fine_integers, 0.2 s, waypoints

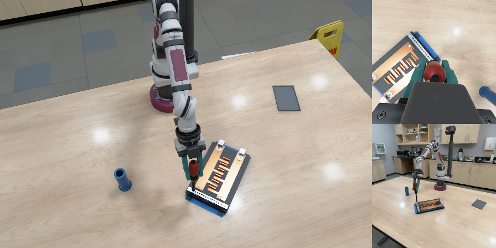R 472 -33 176, 34 0 -94, 1 -100 0, 30. Camera 839 -153 972, -57 15 -81, 29 96 -2
47217,-3347,17647,30921,177,5491,2979

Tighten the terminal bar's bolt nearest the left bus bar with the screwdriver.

47221,-3349,17204,30892,185,5478,23
